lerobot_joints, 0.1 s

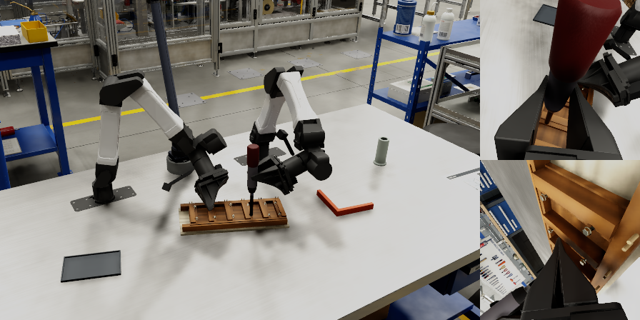R joints 65 9 133 3 136 -35, 326 -61 44, 82 6 -57, -57 12 -81, 0. L joints 13 28 93 54 22 95, 405 39 169, -18 -91 -37, -98 20 -1, 29. Camera 1417 -640 873, -75 47 -48, 52 85 2
{"right_j1.pos": 64.9, "right_j2.pos": 9.2, "right_j3.pos": 133.2, "right_j4.pos": 2.7, "right_j5.pos": 135.8, "right_j6.pos": -35.2, "right_grip.pos": 0, "left_j1.pos": 13.3, "left_j2.pos": 27.6, "left_j3.pos": 93.3, "left_j4.pos": 54.1, "left_j5.pos": 21.7, "left_j6.pos": 94.7, "left_grip.pos": 39}

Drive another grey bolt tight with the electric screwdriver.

{"right_j1.pos": 64.9, "right_j2.pos": 9.2, "right_j3.pos": 133.2, "right_j4.pos": 2.7, "right_j5.pos": 135.8, "right_j6.pos": -35.2, "right_grip.pos": 0, "left_j1.pos": 13.3, "left_j2.pos": 27.6, "left_j3.pos": 93.3, "left_j4.pos": 54.1, "left_j5.pos": 21.7, "left_j6.pos": 94.7, "left_grip.pos": 26}
